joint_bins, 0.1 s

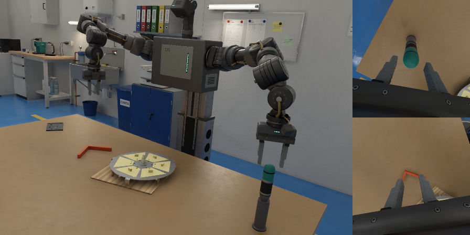R joints 117 44 -118 125 -72 11 100, 440 -299 1046, 0 0 -100, -92 38 0, 32. L joints 107 54 -141 44 -71 33 -74, 506 697 1003, 0 0 -100, 42 -91 0, 56. Torso joints 790. Base. Camera 1362 953 1353, -77 -58 -26, -61 79 7

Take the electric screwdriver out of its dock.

128 128 128 128 128 128 128 75 121 129 133 127 132 126 130 130 128 128 128 128
